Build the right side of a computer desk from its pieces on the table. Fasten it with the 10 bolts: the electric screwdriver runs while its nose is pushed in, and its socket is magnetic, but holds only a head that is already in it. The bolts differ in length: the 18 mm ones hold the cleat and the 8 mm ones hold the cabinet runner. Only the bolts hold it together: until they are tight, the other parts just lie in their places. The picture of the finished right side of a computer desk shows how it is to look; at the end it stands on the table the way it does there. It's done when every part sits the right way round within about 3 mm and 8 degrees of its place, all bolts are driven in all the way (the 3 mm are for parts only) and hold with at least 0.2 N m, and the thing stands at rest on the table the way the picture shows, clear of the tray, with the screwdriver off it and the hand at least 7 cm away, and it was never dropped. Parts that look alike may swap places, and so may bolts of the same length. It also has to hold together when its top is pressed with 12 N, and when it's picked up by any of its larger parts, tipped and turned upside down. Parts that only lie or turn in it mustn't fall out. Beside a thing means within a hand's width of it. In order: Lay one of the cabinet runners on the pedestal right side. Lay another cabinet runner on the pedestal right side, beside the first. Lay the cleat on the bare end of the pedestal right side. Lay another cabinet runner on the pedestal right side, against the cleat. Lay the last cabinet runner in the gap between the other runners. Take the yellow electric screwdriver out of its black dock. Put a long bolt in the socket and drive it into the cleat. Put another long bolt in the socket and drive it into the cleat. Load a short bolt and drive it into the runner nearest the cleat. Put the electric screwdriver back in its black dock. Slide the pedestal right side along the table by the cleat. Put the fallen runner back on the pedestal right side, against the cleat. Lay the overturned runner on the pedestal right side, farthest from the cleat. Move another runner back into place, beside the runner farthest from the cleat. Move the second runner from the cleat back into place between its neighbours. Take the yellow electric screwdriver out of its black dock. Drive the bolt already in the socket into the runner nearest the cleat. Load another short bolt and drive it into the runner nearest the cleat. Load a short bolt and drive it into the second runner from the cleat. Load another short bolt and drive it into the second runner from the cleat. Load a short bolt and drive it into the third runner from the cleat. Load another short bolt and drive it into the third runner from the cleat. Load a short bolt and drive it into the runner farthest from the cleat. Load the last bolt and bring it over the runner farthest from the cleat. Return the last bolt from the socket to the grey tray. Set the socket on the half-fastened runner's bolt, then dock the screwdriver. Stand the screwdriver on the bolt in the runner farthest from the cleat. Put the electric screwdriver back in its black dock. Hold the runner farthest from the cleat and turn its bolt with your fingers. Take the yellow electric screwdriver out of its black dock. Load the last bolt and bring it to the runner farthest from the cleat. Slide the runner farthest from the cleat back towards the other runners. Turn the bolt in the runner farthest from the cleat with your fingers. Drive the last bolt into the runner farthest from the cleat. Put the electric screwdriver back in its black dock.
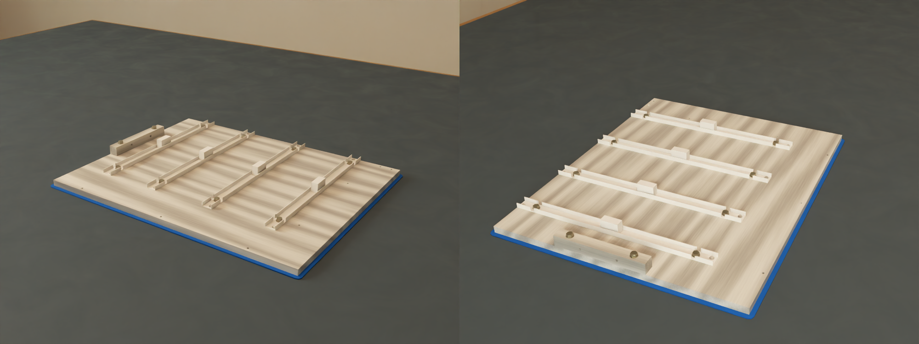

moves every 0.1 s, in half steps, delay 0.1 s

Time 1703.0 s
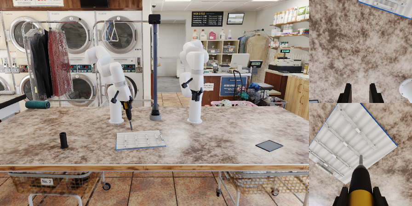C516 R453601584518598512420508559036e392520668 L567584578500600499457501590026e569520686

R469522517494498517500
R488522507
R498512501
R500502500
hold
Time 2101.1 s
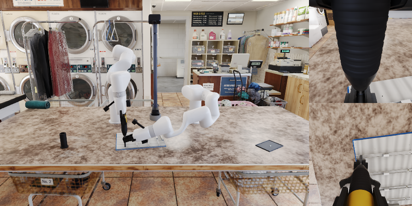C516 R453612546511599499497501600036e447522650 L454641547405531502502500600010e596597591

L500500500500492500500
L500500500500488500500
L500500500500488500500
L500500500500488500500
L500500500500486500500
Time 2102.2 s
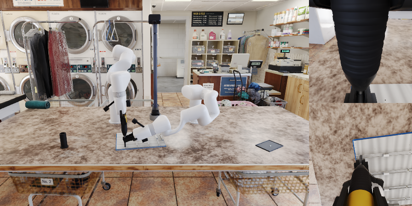C516 R453612546511599499497501600036e447522650 L454641547406531487486500599010e594594590

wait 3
L500500500500496500500
L500500500500490500500
L500500500500486500500
L500500500500486500500
L500500500500486500500
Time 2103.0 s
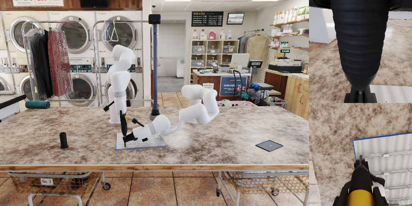C516 R453612546511599499497501600036e447522650 L454641547407531480479500598010e592592590

L500500500500486500500
hold
hold
hold
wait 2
L500500500500498500500
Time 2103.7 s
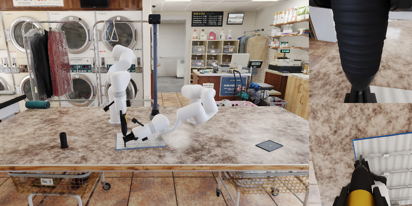C516 R453612546511599499497501600036e447522650 L454641547409531473471500596010e589590589

hold
hold
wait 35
L500500500500500500516
R500498500
hold
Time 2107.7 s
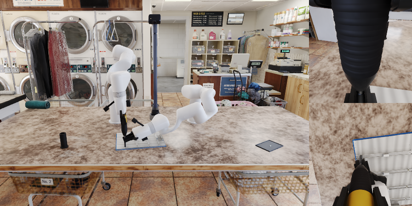C516 R453612546511599499497501600036e447522650 L454641547409531472471500596010e589590589

hold
hold
hold
hold
hold
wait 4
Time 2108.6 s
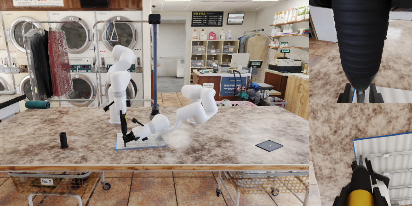C516 R453612547511599499497501600036e447522650 L454641547409531472471500596026e589590589

hold
L506500501
L516500504
L529498507
L542494513
L550490515
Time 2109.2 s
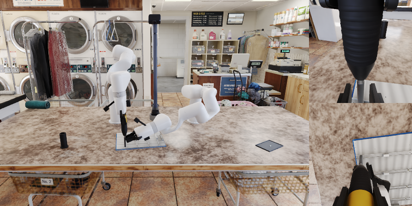C516 R453612547511599499497501600036e447522650 L459641548409531472470500596026e592589590

L556488516
L552486515
L542488513
L527492509
hold
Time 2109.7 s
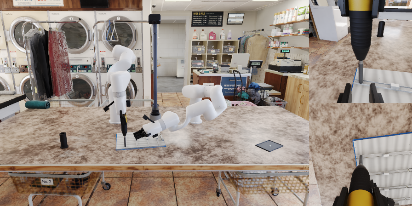C516 R453612547511599499497501600036e447522650 L472637552409531472470500595026e605585592

hold
hold
hold
hold
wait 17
R500498500500478500500
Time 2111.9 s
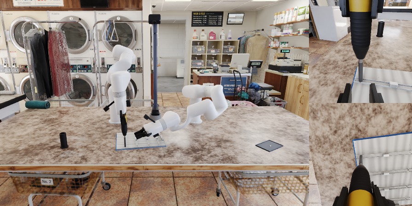C516 R453612547511599499497501600036e447522650 L472637552409531472471500596026e606584593

R500498500500432500500e487498484
R500498500500398500500
R500498502500388500500
R500498502500388500500
R498498501500384500500
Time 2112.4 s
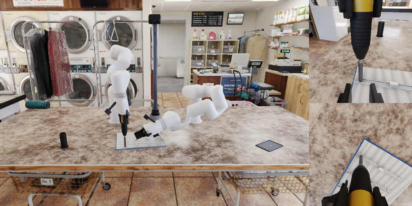C516 R453612547508599506429501570036e444521646 L472637552409531472470500596026e606584593

R498498500500384500500e501504486
R498498500500386500500
R500498500500406502500
R500498500500454502500
R498498500502488500500
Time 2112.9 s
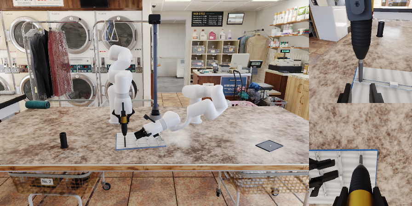C516 R453612547499599510402501481036e442521643 L472637552409531472471500596026e606584593

hold
hold
hold
hold
hold
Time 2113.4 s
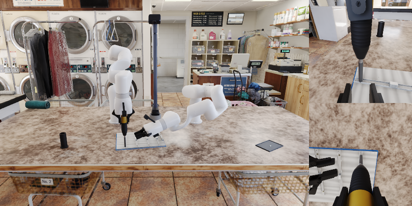C516 R453612547499599511402501480036e442522643 L472637552409531472471500596026e606584593

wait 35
R500494500
R500492500
R500484500
R500478500
R499478498
R500482500
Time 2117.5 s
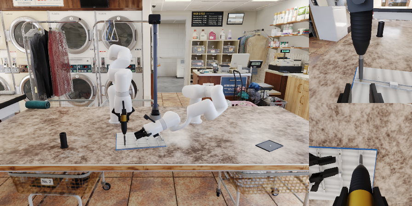C516 R453609547499599511402501480036e441521643 L472637552409531472471500596026e606584593

R500486500
hold
R500496500
hold
hold
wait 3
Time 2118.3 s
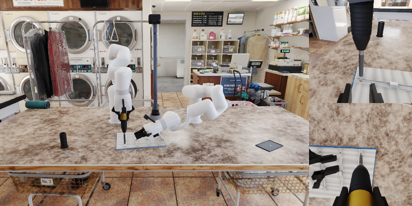C516 R453607547499599511402501480036e440521643 L472637552409531472471500596026e606584593

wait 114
R500490500
R500472500
R488454499
R460446502
R433442504
R419444502
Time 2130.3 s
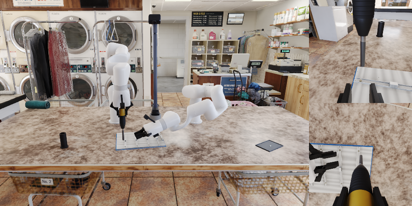C516 R449599547499599511402501480036e436519645 L472637552409531472471500596026e606584593

R415450503
R408454504
R404460505
R406466505
R406470503
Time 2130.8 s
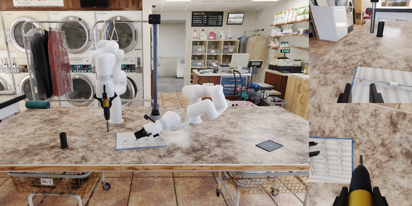C516 R425586548499599511402501480036e425517648 L472637552409531472471500596026e606584593

R405474501e500502494
R407482501
R423484503
R435490502
R452492502
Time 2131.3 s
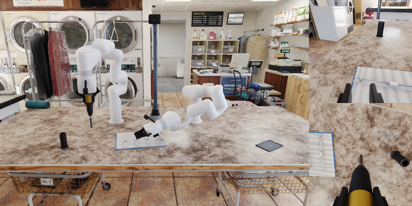C516 R401580549499599511402502480036e423517646 L472637552409531472471500596026e606584593

R460496502500502500500
R456498501
R441500504e511506480
R422500505
R410504504
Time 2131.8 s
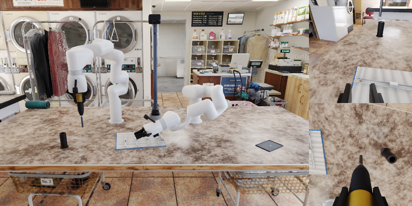C516 R387580550499599511402501481036e425518642 L472637552409531472471500596026e606584593

R404512505
R408516504
R418518504
R435516502
R456512501
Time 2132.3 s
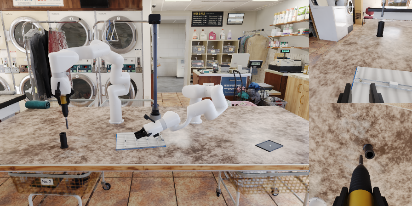C516 R362583551500599511402502481036e424522631 L472637552409531472470500596026e606584593

R473506501
R488500499
hold
hold
hold
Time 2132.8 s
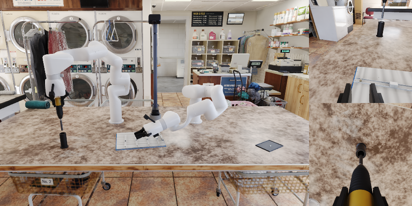C516 R356586551499599511402501481036e422524628 L472637552409531472471500596026e606584593

hold
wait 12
R500502500
R500516500e507504496
R500536502
R501556502
